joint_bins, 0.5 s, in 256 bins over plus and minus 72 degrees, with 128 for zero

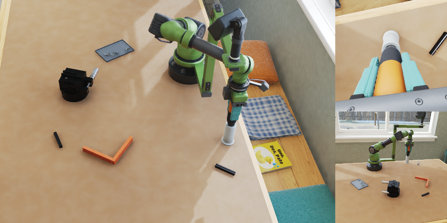R joints -47 56 88 99 -87 100 113, -82 410 151, 0 0 -100, 0 100 0, 36. Camera 364 1585 1354, -13 -70 -70, -99 14 4

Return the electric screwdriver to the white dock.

128 129 128 129 127 127 129 0
